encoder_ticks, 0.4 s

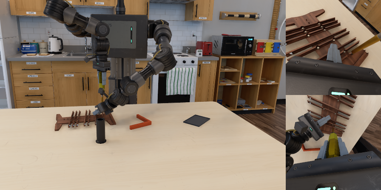R joints 105 6 -111 128 -66 1 74, 366 -70 205, 0 0 -100, -71 -70 0, 29. L joints 69 6 -115 73 -22 31 -136, 419 -101 40, -41 -71 -57, -87 50 0, 0. Torso joints 771. Base. Camera 1677 187 503, -96 -2 -27, -3 100 2
3244,2118,789,3499,1295,2060,2891,29,2836,2120,734,2877,1800,2399,503,0,771,0,0,2048

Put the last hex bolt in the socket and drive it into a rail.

3240,2115,786,3489,1295,2057,2884,0,2835,2120,734,2877,1800,2399,502,0,771,0,0,2048
